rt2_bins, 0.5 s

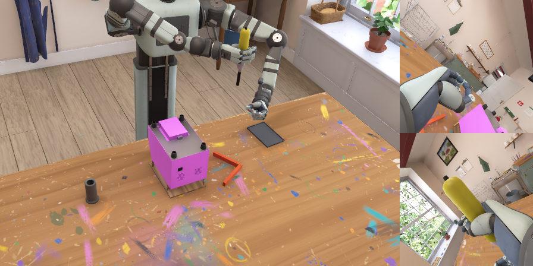R 555 153 481, 2 100 3, 100 -2 0, 0, tips 11 48 96, 17 37 102, 4 32 100, -10 37 101. L 586 153 235, 24 -95 22, -97 -24 0, 0, tips 15 -34 90, 16 -44 91, 5 -38 53, -8 -36 47. Base. Camera 1753 -579 1218, -71 32 -63, 37 93 7

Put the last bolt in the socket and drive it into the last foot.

0 137 139 97 129 127 148 254 129 128 128 128 128 128 128 128 128 128 128 128 128 128 128 128 128 128 255 128 128 128 128 128 128 128 128 128 128 128 128 128 128 128
